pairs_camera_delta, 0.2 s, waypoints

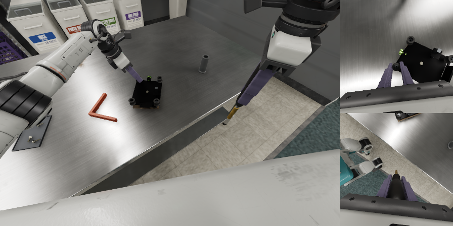R 211 -51 351, 0 56 83, 48 -73 49, 34. L -162 -180 641, 32 33 89, 56 69 -46, 26. Camera 481, 0 -56 -83

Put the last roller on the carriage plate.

R: position x=+0 y=-1 z=-1 grip=-10 | L: position x=+0 y=+0 z=+0 grip=+16
